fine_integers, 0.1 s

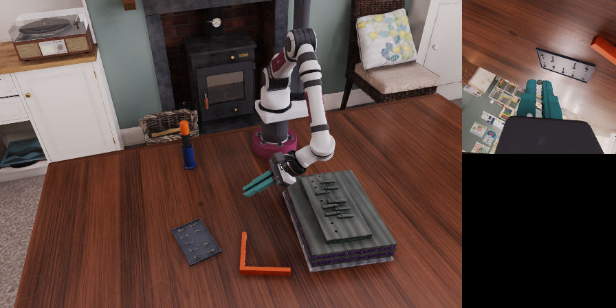R 361 -208 894, -25 -75 -62, 93 0 -37, 6. Camera 1127 -416 1604, -79 17 -59, 25 97 -5
36149,-20764,89449,16566,19599,-11542,607

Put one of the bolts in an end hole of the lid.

35384,-15907,91277,18347,21435,-11171,14
